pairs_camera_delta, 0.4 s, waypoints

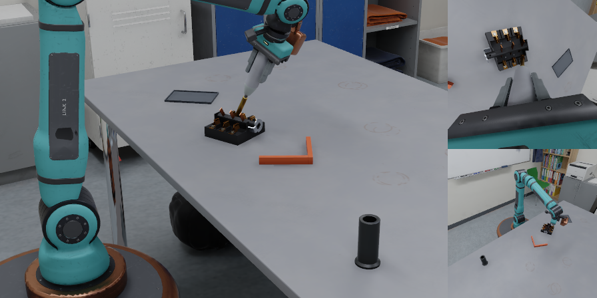R 86 -202 1969, -33 71 62, -71 -62 34, 37. Base. Camera 764, -3 -92 -40

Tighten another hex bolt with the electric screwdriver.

position x=-5 y=-13 z=-2 rotation rx=-1.4 ry=+0.7 rz=-1.6 grip=-37 | base forward=+0 left=+0 turn_left=+0.0
